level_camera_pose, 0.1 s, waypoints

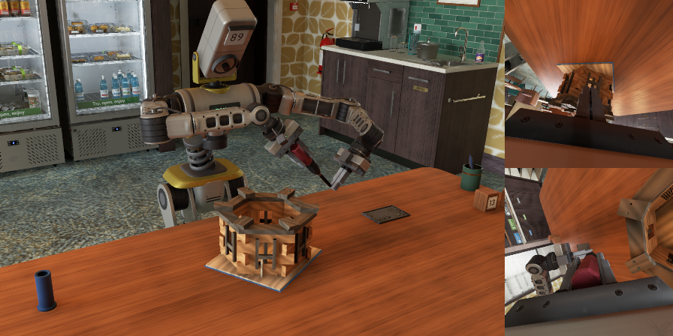R 166 529 1541, 70 69 15, -62 71 -33, 30. L 273 649 1623, -58 75 -31, 53 6 -84, 2. Base. Camera 827, 0 34 94, 100 -1 0
R541632635570569515438571467030 L568662656442575469553506416002 B500500500

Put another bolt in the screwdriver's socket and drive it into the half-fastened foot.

R541632635572567516443572460000 L568662656441575470553507415000
